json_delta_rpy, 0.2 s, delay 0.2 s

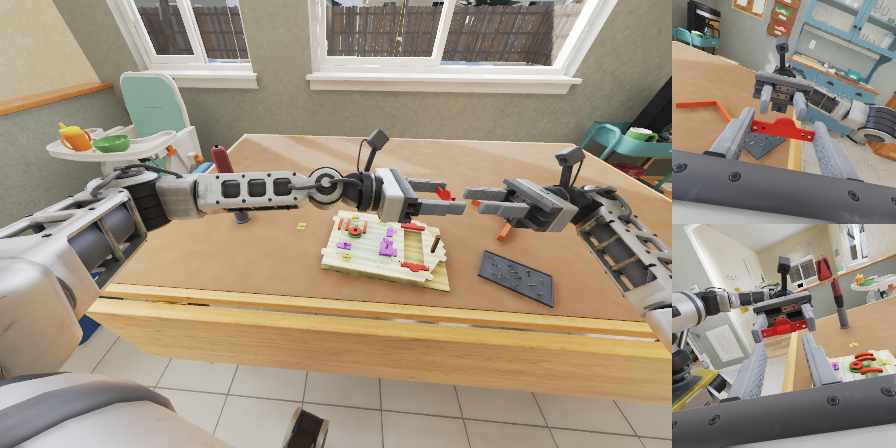R 504 -101 224, -35 93 8, 92 36 -12, 41. L 483 -44 232, 34 -94 -7, -93 -35 11, 64. Base. Head 20 42. Camera 119 28 456, 70 25 -67, 34 -94 0

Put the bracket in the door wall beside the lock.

{"right": {"position": {"x": -3.3, "y": 13.2, "z": 2.0}, "rotation": {"roll": 0.5, "pitch": 0.1, "yaw": 1.5}, "grip": 0.25}, "left": {"grip": 0.49}}
